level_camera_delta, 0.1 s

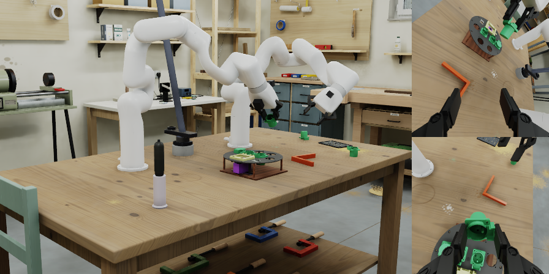R 259 270 1978, 38 77 51, 84 -6 -54, 46. L 471 299 2134, -70 61 -37, -72 -58 38, 66. Camera 498, 0 18 98, 100 0 0

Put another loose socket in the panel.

R498508486501526511491 L539512514514492483500
